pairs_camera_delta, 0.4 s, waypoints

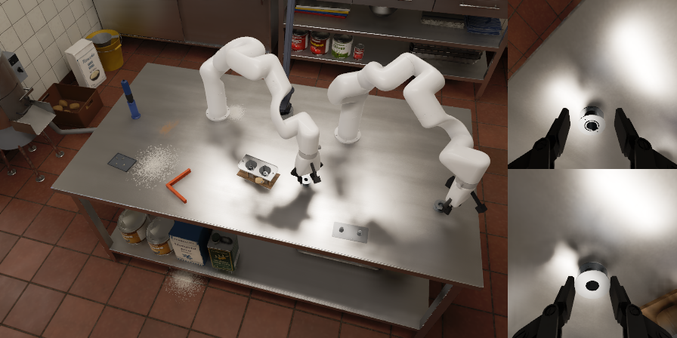R 224 33 1746, 5 65 76, -94 28 -18, 49. L 777 142 1594, 4 65 76, -82 46 -35, 62. Camera 2156, -4 -65 -76

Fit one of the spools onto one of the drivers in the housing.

R: position x=-10 y=-32 z=-33 rotation rx=-0.2 ry=-3.8 rz=-4.5 grip=-19 | L: position x=+0 y=+0 z=+0
